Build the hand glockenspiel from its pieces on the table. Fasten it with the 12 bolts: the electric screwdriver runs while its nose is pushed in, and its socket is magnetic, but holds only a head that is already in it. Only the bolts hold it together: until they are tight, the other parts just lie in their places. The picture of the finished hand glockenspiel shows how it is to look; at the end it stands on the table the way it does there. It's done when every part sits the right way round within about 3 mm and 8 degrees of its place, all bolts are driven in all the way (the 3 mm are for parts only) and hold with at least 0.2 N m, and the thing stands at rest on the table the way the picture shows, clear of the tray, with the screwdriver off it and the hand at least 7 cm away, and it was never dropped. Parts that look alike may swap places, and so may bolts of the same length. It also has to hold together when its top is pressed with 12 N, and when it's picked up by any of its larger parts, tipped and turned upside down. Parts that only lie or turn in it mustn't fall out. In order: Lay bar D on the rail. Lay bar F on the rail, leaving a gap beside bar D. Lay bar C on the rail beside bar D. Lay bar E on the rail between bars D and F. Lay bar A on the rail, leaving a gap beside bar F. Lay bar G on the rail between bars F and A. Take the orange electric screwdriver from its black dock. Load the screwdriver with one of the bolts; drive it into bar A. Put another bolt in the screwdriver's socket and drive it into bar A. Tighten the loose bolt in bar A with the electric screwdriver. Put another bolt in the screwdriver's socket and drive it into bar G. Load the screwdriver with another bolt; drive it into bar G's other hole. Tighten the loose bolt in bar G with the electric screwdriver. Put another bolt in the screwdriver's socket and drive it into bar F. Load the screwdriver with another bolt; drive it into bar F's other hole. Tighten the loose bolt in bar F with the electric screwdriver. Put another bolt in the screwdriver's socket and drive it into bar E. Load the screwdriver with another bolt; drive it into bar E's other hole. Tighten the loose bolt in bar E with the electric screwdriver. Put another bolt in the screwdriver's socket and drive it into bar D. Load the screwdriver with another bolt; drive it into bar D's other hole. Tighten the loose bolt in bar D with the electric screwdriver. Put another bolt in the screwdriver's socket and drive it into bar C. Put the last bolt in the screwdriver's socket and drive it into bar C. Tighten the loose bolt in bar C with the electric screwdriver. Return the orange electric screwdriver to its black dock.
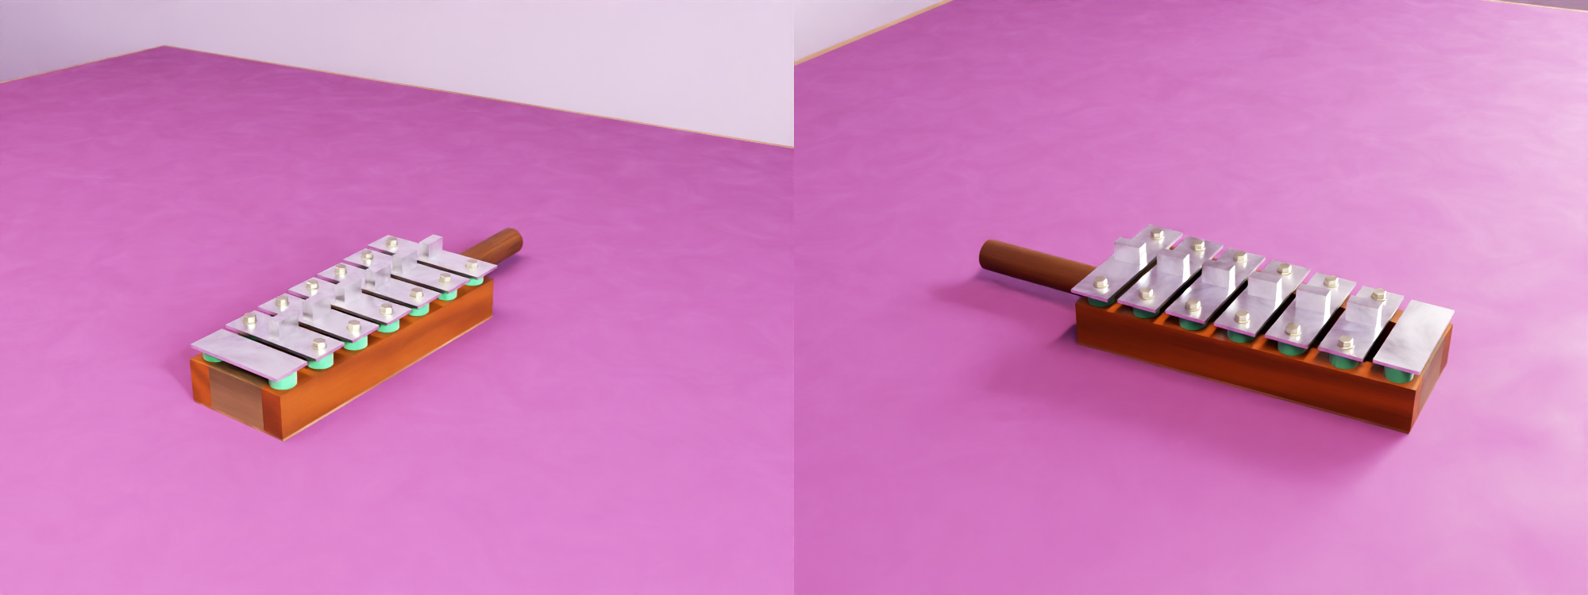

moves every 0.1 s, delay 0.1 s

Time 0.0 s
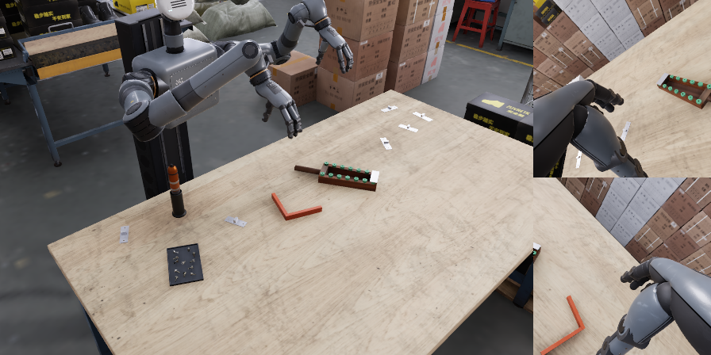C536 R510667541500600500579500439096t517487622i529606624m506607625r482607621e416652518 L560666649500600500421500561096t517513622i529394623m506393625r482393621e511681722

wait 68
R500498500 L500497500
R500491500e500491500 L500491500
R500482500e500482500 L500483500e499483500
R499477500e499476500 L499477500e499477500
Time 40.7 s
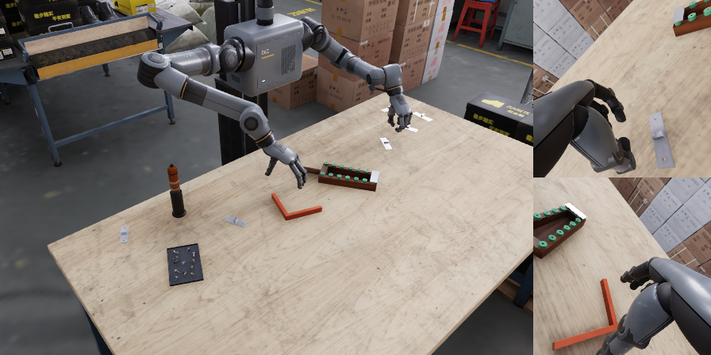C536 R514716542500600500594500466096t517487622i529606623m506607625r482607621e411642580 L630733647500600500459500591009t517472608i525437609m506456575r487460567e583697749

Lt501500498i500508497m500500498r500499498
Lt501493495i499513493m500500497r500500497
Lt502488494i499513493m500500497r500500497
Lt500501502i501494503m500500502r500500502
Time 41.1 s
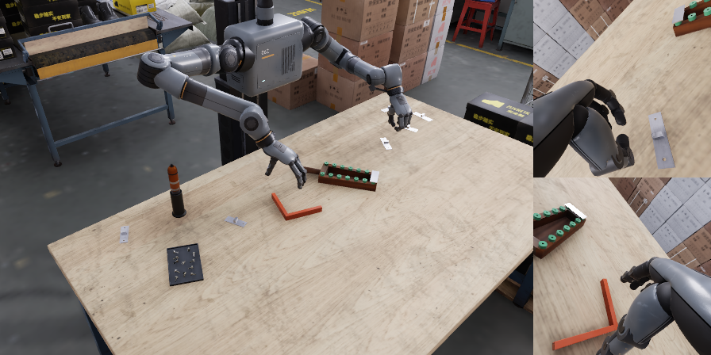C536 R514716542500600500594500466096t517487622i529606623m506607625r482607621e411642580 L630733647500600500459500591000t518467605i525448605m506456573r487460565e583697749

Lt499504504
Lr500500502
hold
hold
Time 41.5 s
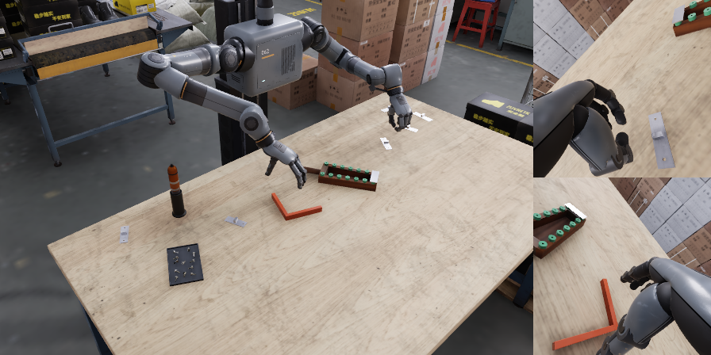C536 R514716542500600500594500466096t517487622i529606623m506607625r482607621e411642580 L630733647500600500459500591004t517469608i525439609m506456575r487460567e583697749

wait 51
L499501500
L496504499
L492509498
L487515497500500499500
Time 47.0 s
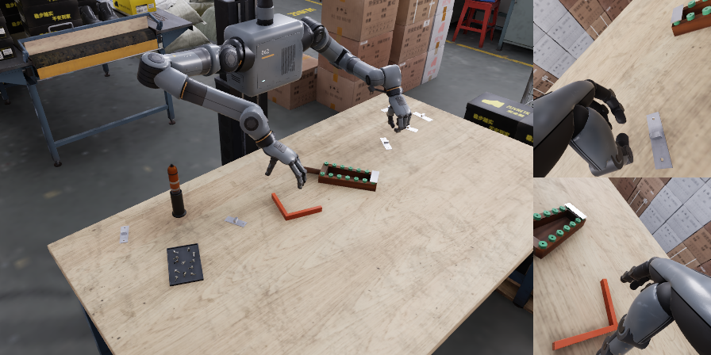C536 R514716542500600500594500466096t517487622i529606623m506607625r482607621e411642580 L628735646500600500459500591005t517469608i525439609m506456575r487460567e582698749

L484519496
L488519497
L493518498
R500500500 L497515499
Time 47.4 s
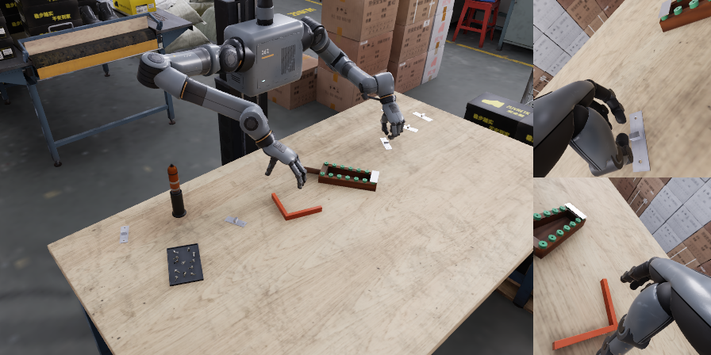C536 R514716542500600500594500466096t517487622i529606623m506607625r482607621e411642580 L623743645501600500459500591005t517469608i525439609m506456575r487460567e578701749

L499512500
L500509501
L500507500
hold
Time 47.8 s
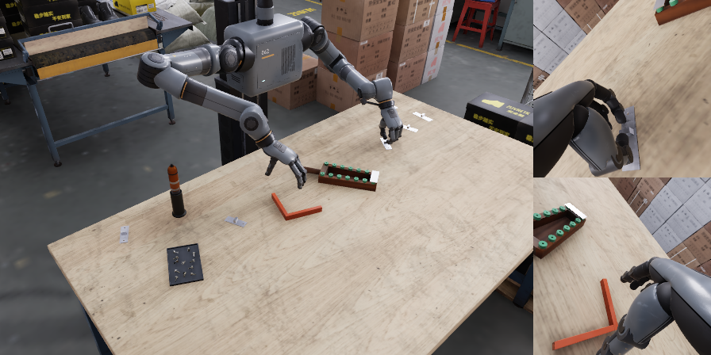C536 R514716542500600500594500466096t517487622i529606623m506607625r482607621e411642580 L623747645500600500459500591005t517469608i525439609m506456575r487460567e577702749

L500501500
hold
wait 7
L500501500
L500502500
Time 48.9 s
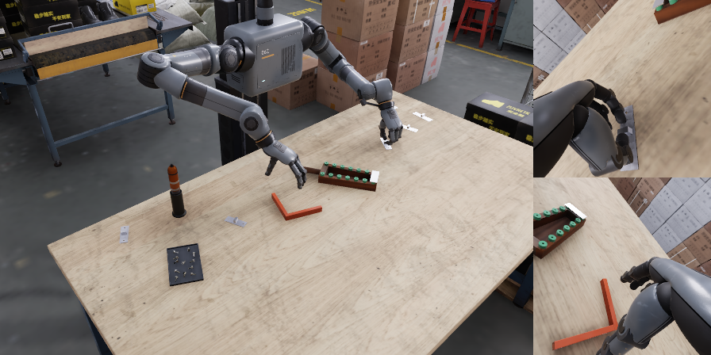C536 R514716542500600500594500466096t517487622i529606623m506607625r482607621e411642580 L623748645500600500459500591005t517469608i525439609m506456575r487460567e577702749

hold
L500501500
L500501500
L500501500
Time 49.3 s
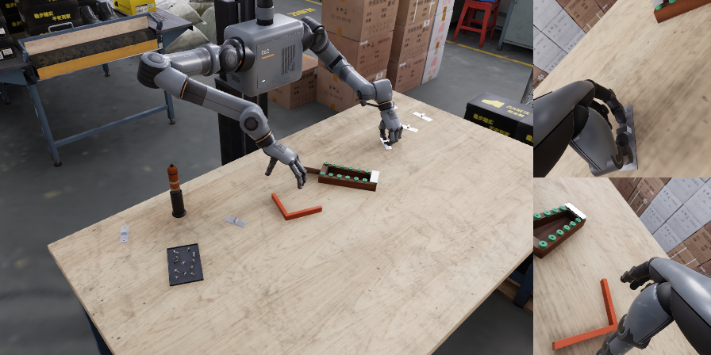C536 R514716542500600500594500466096t517487622i529606623m506607625r482607621e411642580 L623748645500600500459500591005t517469608i525439609m506456575r487460567e577702749

L500501500
L500502500
hold
L500501500
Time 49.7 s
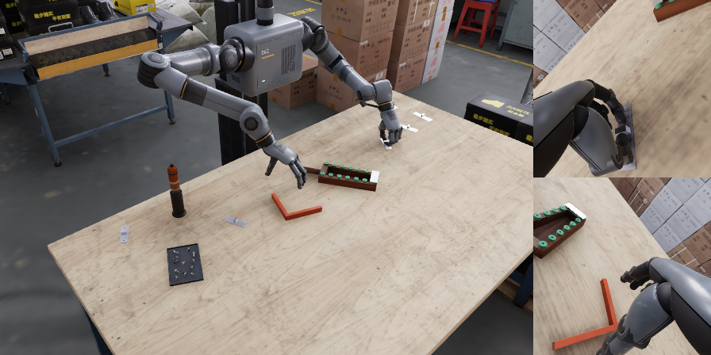C536 R514716542500600500594500466096t517487622i529606623m506607625r482607621e411642580 L623749645500600500459500591005t517469608i525439609m506456575r487460567e577703749

L500501500
L500501500
L500501500
L500502500
L500502500501500500500
L500500500500500500500
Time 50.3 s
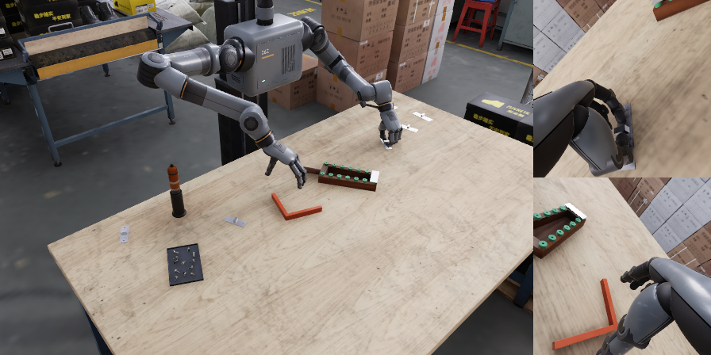C536 R514716542500600500594500466096t517487622i529606623m506607625r482607621e411642580 L623750645501600500459500591004t517469608i525439609m506456575r487460567e577703748

hold
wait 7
Lt500500499
L500499500501500500500
L500498501t501496500i500503500
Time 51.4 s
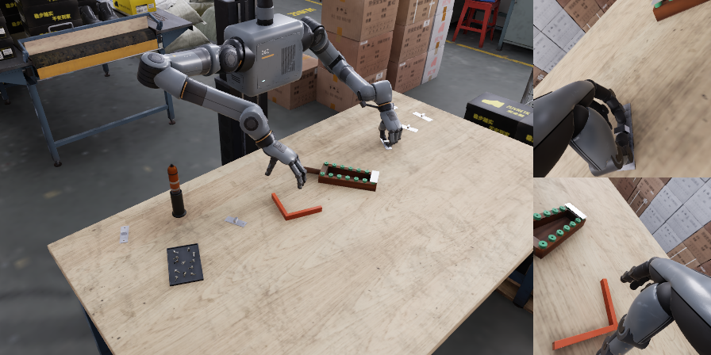C536 R514716542500600500594500466096t517487622i529606623m506607625r482607621e411642580 L623750645500600500459500591004t517469607i525439609m506456575r487460567e577703749

Lt500495501i499505500
L500499500
Lt500497500i500505500
Lt500502500i500501500
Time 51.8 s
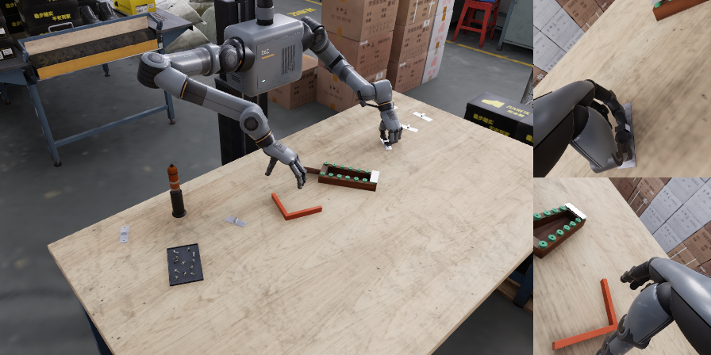C536 R514716542500600500594500466096t517487622i529606623m506607625r482607621e411642580 L623749645501600501459500591000t517464608i525443609m506456575r487460567e577703749

Lt500499498i500502498m500500499r500500499
Lt501497498i500503498m500500497r500500497
hold
Li500503499m500500497r500500497
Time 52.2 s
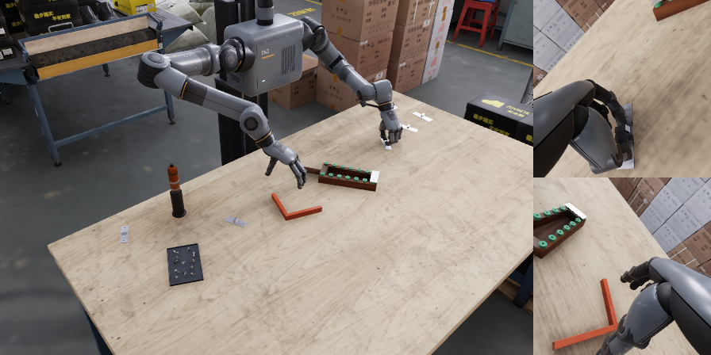C536 R514716542500600500594500466096t517487622i529606623m506607625r482607621e411642580 L623749645501600501459500591000t517465607i525444609m506456573r487460565e577703749

Lm500500497r500500497
Lm500500497r500500497
L500499500t501496499m500500497r500500497
L500497500m500500497
